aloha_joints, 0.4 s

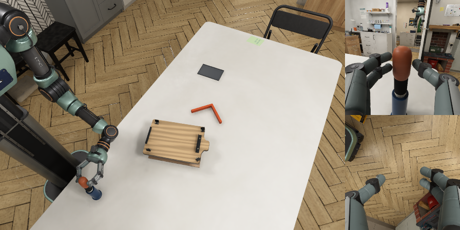R joints 3 67 73 65 -84 35, 407 -657 266, 2 -4 -100, 63 -77 5, 62, tips 0 -40 145, 12 39 147, -12 39 146. L joints -3 -3 65 96 -78 -29, 403 -16 174, 23 -97 4, -97 -23 0, 36, tips 0 26 146, 12 -27 147, -12 -26 147. Torso joints 869. Base. Camera 909 -64 1088, -32 46 -83, 86 51 -5
[-0.056, -0.051, 1.141, 1.681, -1.363, -0.506, 0.28, 0.000, 0.026, 0.146, 0.012, -0.027, 0.147, -0.012, -0.026, 0.147, 0.050, 1.169, 1.268, 1.140, -1.464, 0.610, 0.49, 0.000, -0.040, 0.145, 0.012, 0.039, 0.147, -0.012, 0.039, 0.146, 0.869, 0.000, 0.000, 0.000]

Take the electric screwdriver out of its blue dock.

[-0.056, -0.051, 1.141, 1.681, -1.363, -0.506, 0.12, 0.000, 0.008, 0.140, 0.012, -0.014, 0.144, -0.012, -0.011, 0.143, 0.050, 1.169, 1.267, 1.139, -1.465, 0.610, 0.49, 0.000, -0.040, 0.145, 0.012, 0.039, 0.147, -0.012, 0.039, 0.146, 0.869, 0.000, 0.000, 0.000]
